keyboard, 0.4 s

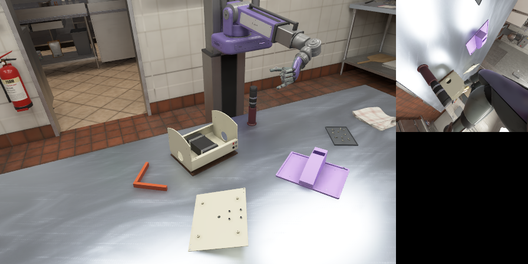R 329 488 1193, -97 25 6, 5 41 -91, 65, tips 15 -10 122, 15 103 118, 7 37 87, -8 31 78, -18 33 70. Base. Camera 711, -3 53 84, 100 6 0

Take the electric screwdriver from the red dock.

> a63 f7 s18 k9 e12 j8 x1
